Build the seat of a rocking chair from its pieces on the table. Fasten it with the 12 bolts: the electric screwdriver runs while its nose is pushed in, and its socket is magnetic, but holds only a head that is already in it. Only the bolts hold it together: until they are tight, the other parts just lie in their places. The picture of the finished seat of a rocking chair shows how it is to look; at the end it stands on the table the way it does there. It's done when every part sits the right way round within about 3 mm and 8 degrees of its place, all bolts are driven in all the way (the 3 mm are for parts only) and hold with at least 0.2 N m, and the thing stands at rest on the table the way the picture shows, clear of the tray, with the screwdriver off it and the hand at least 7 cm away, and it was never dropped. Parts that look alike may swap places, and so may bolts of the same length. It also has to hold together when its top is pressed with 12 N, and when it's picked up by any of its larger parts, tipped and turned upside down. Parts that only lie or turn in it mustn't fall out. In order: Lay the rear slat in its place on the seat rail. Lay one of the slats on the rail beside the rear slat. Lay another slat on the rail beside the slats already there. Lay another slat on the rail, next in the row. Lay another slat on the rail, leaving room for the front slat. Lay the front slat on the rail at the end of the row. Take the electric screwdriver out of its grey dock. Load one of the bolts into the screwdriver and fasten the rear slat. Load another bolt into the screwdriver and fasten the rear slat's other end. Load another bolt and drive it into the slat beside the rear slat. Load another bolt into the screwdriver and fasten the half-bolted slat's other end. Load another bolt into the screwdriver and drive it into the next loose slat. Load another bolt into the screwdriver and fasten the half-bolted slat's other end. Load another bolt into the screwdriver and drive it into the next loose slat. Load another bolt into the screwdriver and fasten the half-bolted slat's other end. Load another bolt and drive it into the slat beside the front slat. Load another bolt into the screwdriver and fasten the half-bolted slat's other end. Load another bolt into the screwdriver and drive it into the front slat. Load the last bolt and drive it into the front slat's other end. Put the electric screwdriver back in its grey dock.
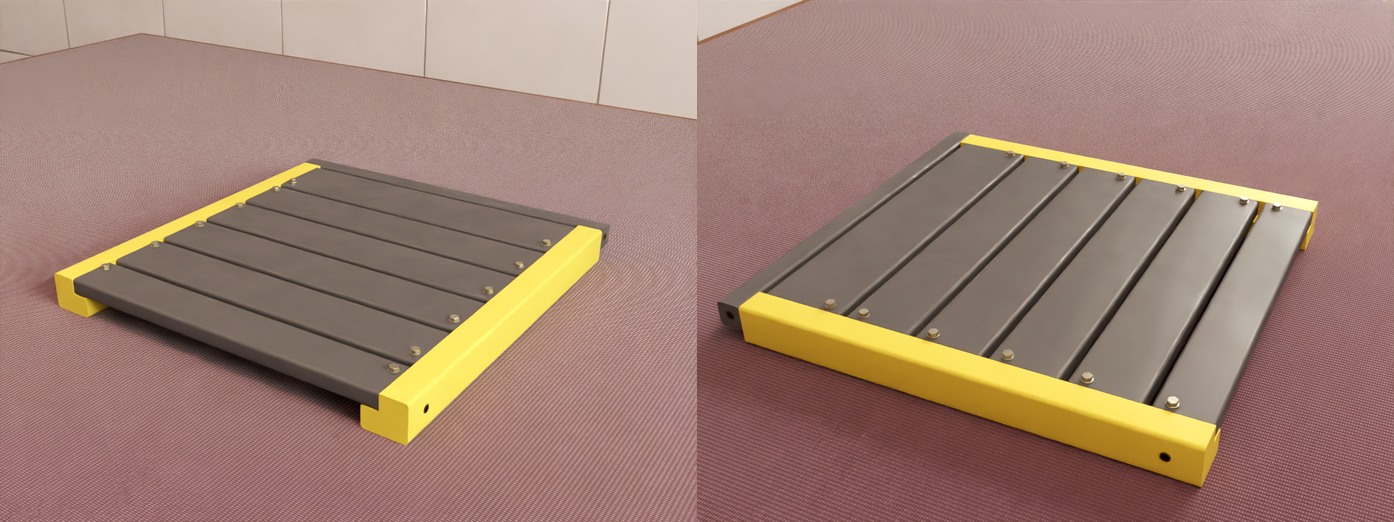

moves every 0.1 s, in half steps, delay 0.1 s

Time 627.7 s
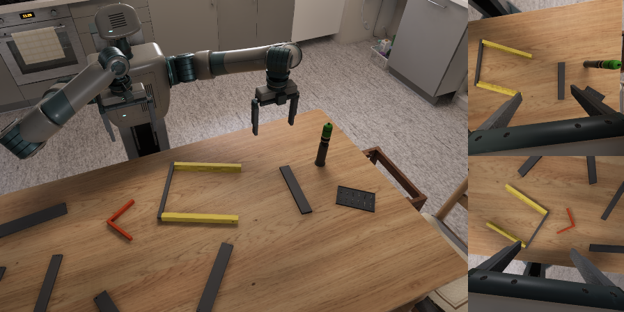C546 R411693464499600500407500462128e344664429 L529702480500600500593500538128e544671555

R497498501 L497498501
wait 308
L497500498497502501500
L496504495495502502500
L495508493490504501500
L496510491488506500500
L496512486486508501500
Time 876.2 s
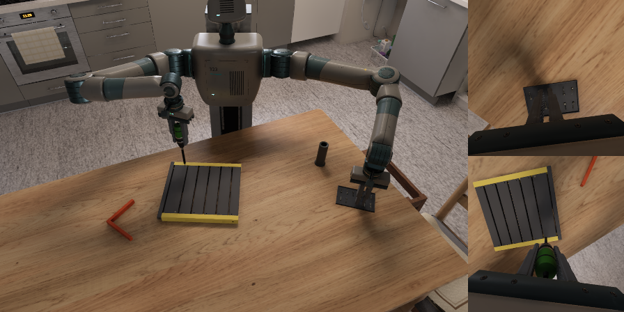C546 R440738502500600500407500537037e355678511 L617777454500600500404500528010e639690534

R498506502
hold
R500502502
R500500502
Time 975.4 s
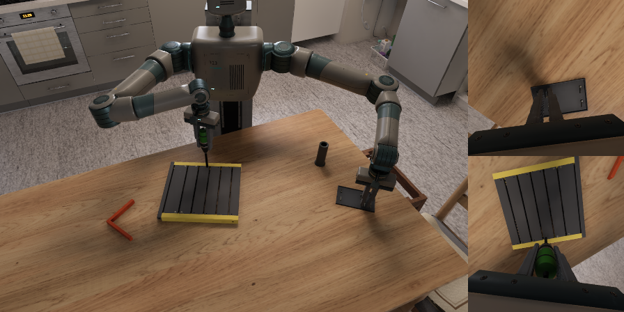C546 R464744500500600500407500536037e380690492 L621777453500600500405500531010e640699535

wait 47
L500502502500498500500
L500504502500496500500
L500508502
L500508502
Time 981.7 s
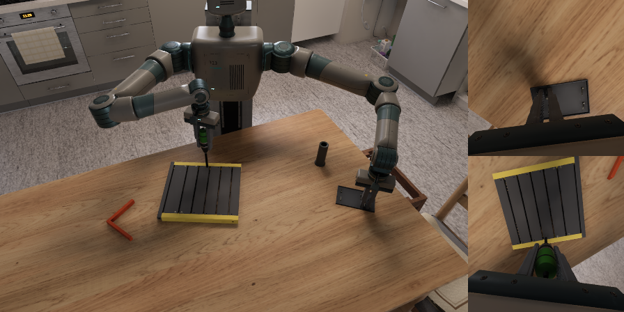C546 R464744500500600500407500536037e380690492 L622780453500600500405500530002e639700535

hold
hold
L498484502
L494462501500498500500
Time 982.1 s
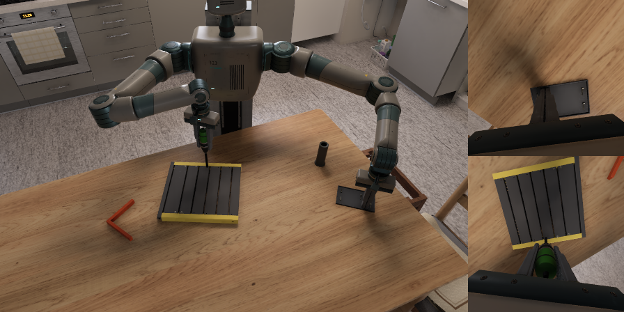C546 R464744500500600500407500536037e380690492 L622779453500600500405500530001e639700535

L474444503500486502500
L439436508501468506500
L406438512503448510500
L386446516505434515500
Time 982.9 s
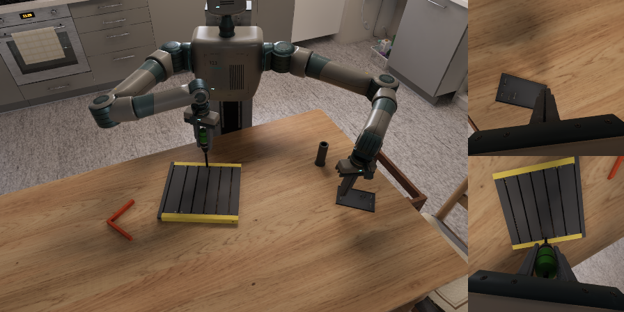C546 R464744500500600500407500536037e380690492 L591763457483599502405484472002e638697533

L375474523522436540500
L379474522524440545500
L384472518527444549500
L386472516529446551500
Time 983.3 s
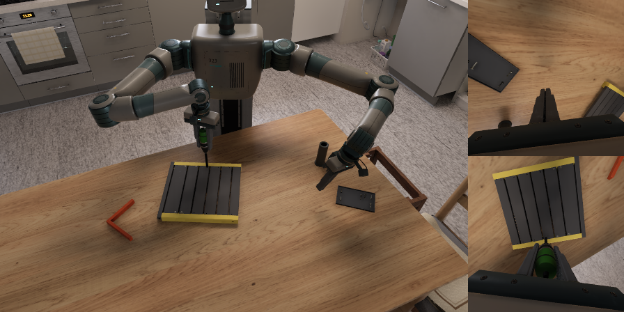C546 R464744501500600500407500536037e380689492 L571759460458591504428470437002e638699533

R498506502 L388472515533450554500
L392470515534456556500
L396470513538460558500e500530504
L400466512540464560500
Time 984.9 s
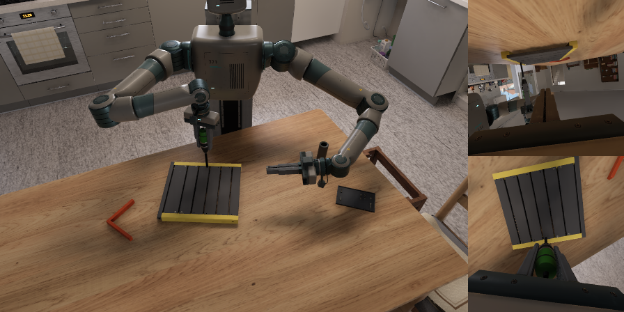C546 R464744501500600500407500536037e380689492 L524742467401511502498500400002e636720536

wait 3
R498500502
R498488502
R500472502
R502454500
R521436492e523450492
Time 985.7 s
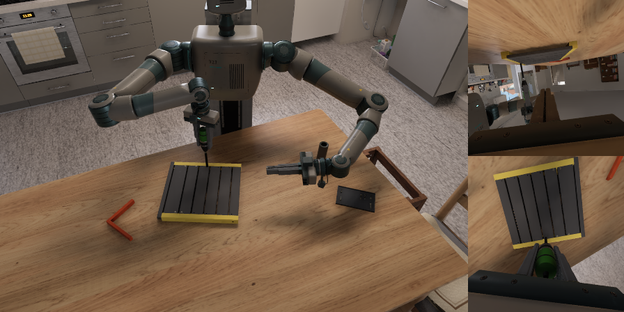C546 R464740500500600500407500536037e381687492 L524742466401511502498500400002e636720536

R551424477e548420487 L500494504
R578424462e574416479
R596428448 L500496502
R603434440 L498496502
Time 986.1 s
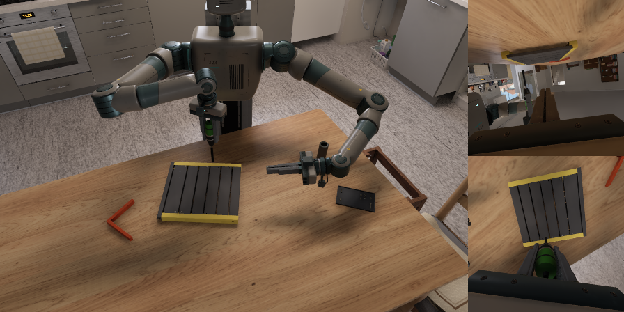C546 R475728494500600501407499537037e392674489 L524741467401511502498500400002e636720536

R603438440
R600438444e602454486 L496496502
R598438450e597432498
R598438450
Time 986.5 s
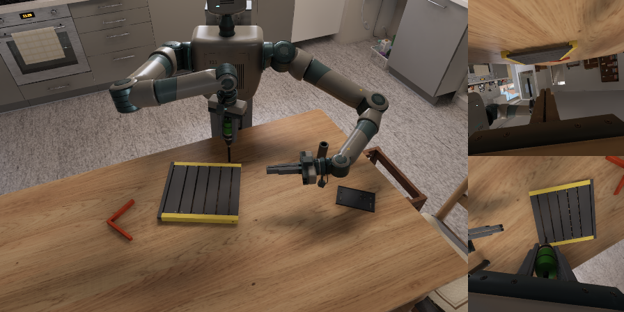C546 R493718484499600501407499536037e410665486 L524741467401511502498500400002e636720536

R598440446e602446504
R598440442
R598438442
R596444446
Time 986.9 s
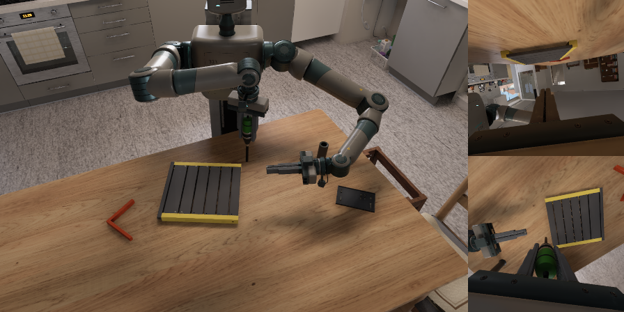C546 R511708474500600501407499537037e428657487 L524741467401511502498500400002e636719536

R592458449e613474520
R570480463e586478521
R540500478e549484515
R513510491 L498498502
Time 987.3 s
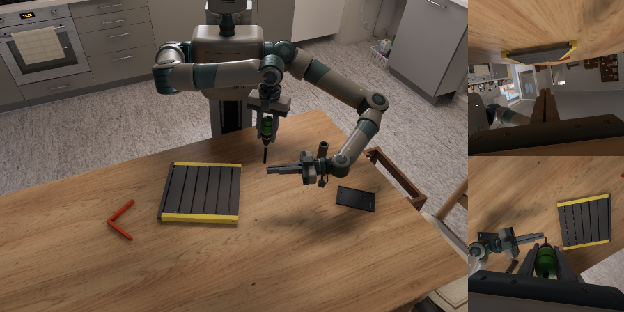C546 R524703467500600501407499537037e444653490 L524741467401511502498500400002e636720536

R500510498
hold
hold
hold
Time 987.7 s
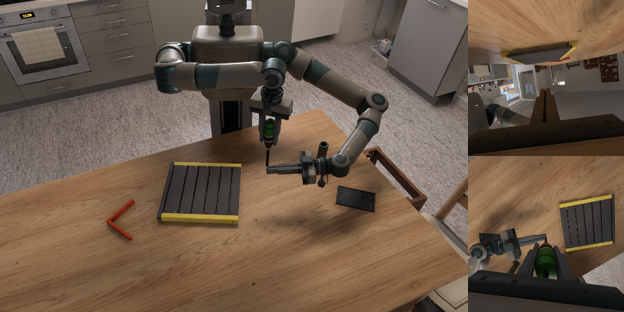C546 R524705466500600500407500537037e444653490 L524741466401511502498500400002e636720536

hold
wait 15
L498496504
L499496506
L497494506
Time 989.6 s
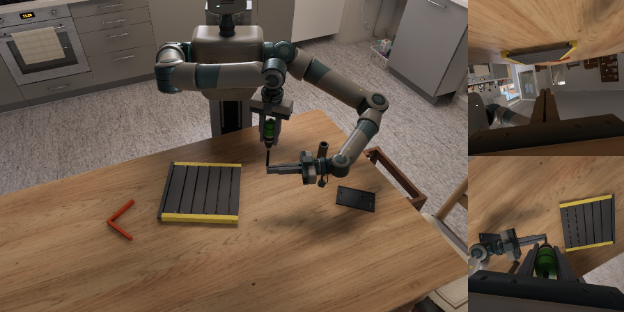C546 R524705466500600500407500537037e444653490 L524741467401511502498500400002e636720536

L498492504
L498490502
L498490502
L498488502
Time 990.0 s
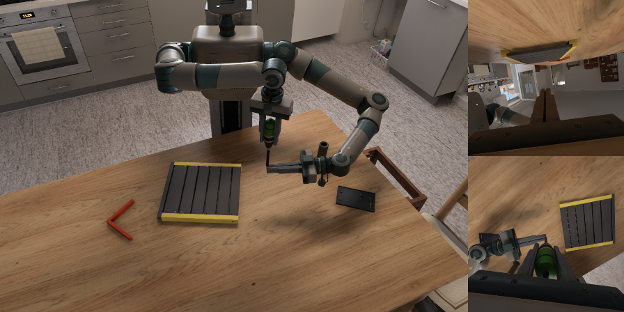C546 R525705466500600500407500537037e444653490 L524740467401511502498500400002e636719536

L498488502
R498498504 L500486502
L500484502
hold
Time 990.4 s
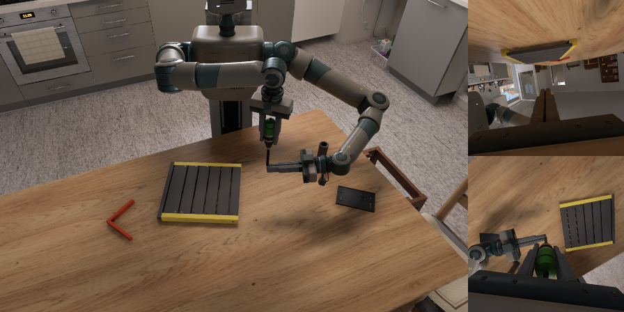C546 R525704467501600500407500537037e444652490 L524739467401512502498500400002e636718536

L498486502
L498488502
L498488502
hold
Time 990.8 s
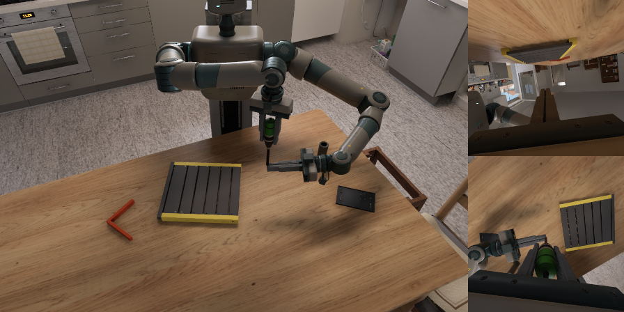C546 R524704467500600500407500536037e444652490 L524738467401512503497500400002e636718536

L498494502
L498498502
L498502502
L498502502
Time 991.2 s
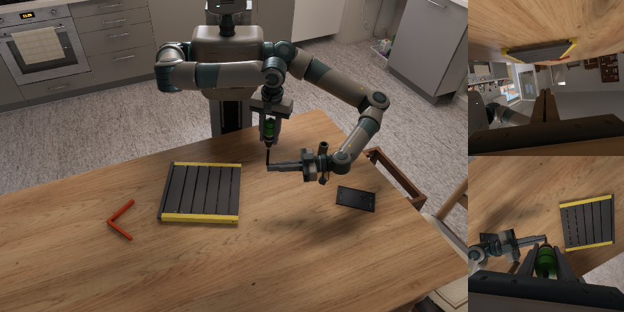C546 R524704467500600500407500536037e444652491 L524738467401512503497500400001e636718536

L498502502
hold
hold
hold
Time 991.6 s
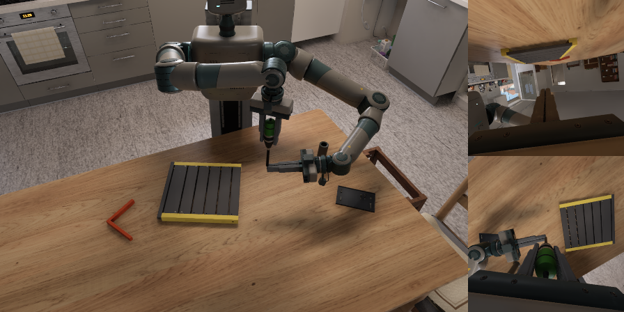C546 R524705467500600500407500537037e444652490 L524739467401511503497500400001e636719536

hold
hold
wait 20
L496498504500500500514
L496498504500500500509
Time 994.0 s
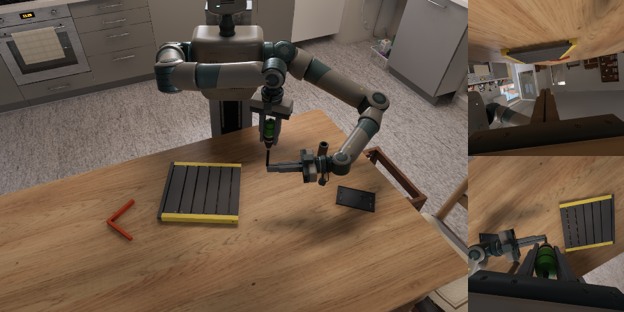C546 R524705467500600500407500537037e444653490 L524739467401511502498500400006e636719536

L502500502
L526502501496500496500
R492496501 L550506499491502485500
R475500493 L569516495479508466500
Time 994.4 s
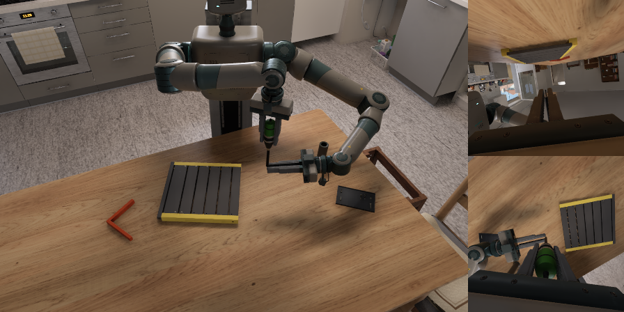C546 R524705466500600500407500536037e443653490 L527739467401513502497499400010e637717538

R453508483 L577526492469512449500
R424518472 L579532490462514438500
R401526464 L579534492461514432500
R385530462e403524486 L581532490461516432500
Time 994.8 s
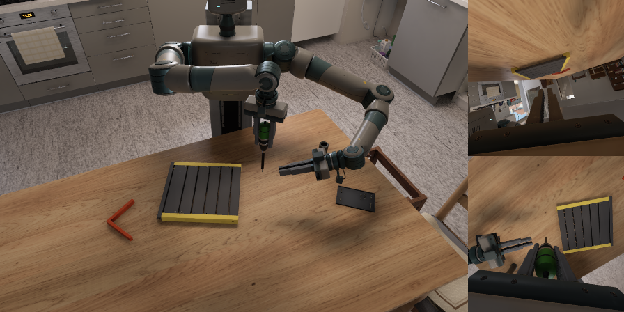C546 R516708463500600500407500536037e433655488 L540744465409541504488483402010e640707538

R379532461 L584532488463520430500
R379536460 L590530489463524432500
R380540458 L592528489465528432500
R380540454 L596526490467532432500
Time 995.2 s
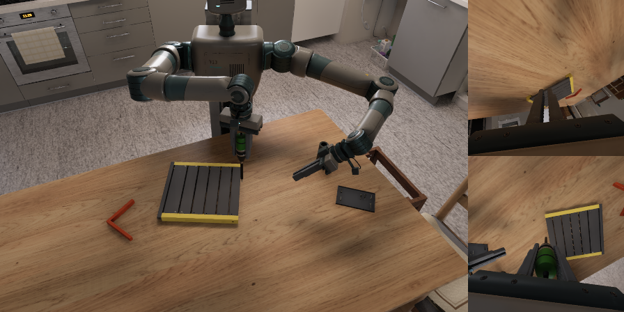C546 R496714455501600500407501536037e415660487 L555750463433574500467470411010e641700538

R380540454 L596526488471536433500
R384538458 L596526486475540435500
R385540460e423530510 L598524484478544437500
R383536462 L602522482482550438500
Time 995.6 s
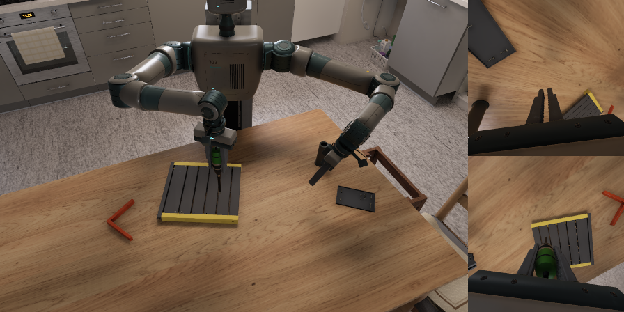C546 R475722447501600500407500536037e399666488 L572755461466594496438474426010e640696535

R383536464 L608520483484554440500
R402544472 L612524483490556443500
R432550481 L618524484496560445500e493492487
R464546494 L622526482501562448500
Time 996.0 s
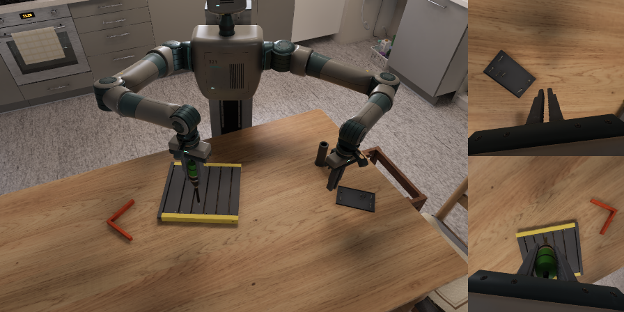C546 R457730441501600501407501537037e387672491 L591759457498600493412495452010e639694533

R486532503 L625524479505566452500
R495516506 L627526479508570459500
L627532479512572465500
L625540481515570469500
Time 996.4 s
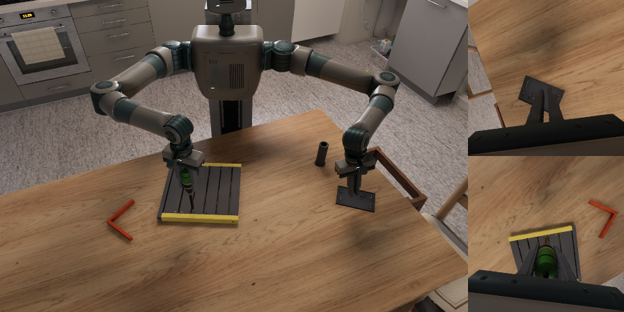C546 R454736441500600500407500536037e385674491 L613764453522597492403522490010e639694534

L610544481517564476500
L576550488512546483500
L541548496507526491500
L514536501
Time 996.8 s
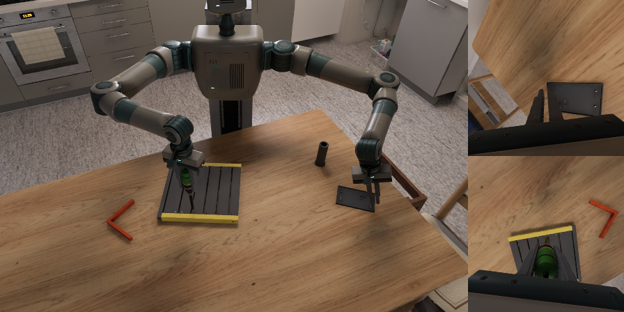C546 R454736441500600500407500537037e385674491 L631772450532594491409533524010e639696535

hold
hold
hold
hold
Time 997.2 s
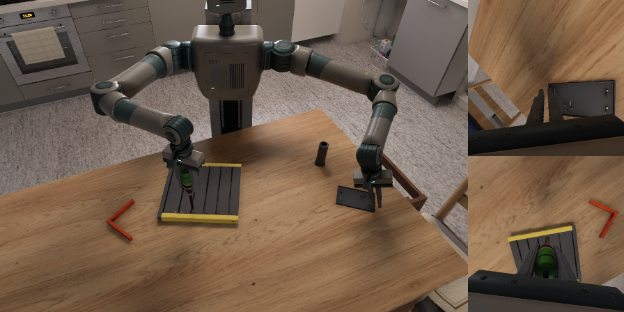C546 R454736441500600500407500537037e385674491 L632775450533594491410534527010e639697535

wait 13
R500498502
R502504500
R502506500
R502506500
R500506502
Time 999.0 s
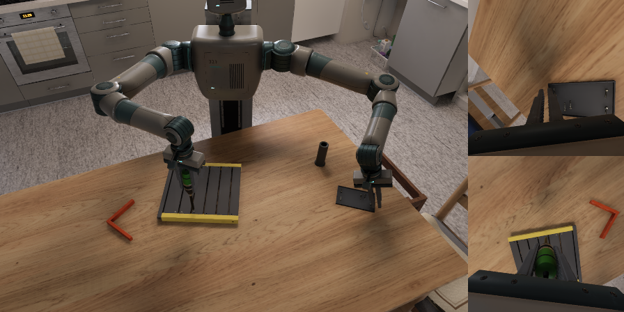C546 R455737440500600501407500537037e386675491 L632775450533594491410534527010e639697535

R498506502
R498506502
R498504502
R498504502
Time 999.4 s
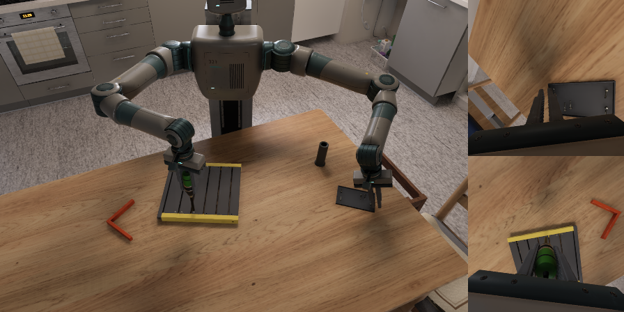C546 R455739440500600501407500537037e386676491 L632775450533594491410534527010e639697535

R498504502
R498506502
R500506502
R500506502
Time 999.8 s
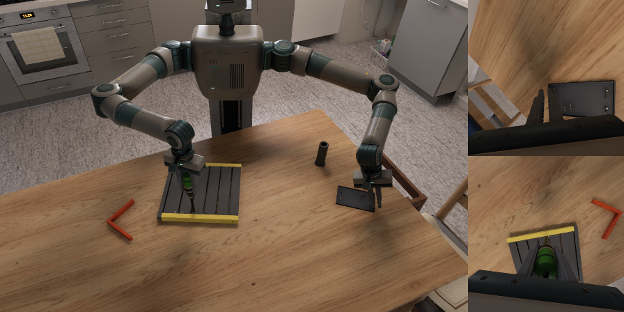C546 R455740440500600501407500537037e386677490 L632775450533594491410534527010e639697535

R500504502
R498504502
R498504502
hold
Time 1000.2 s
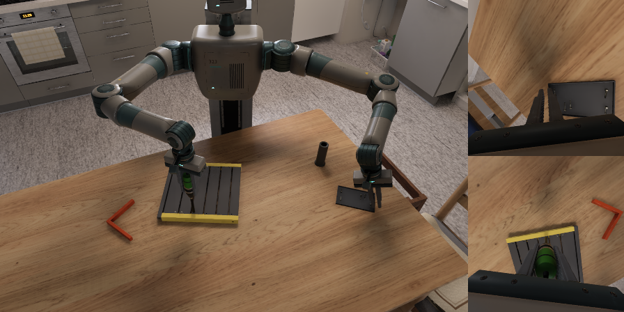C546 R455741440500600501407500537037e386677490 L632775450533594491410534527010e639697535

hold
hold
hold
R498504502e503536494
R498506502
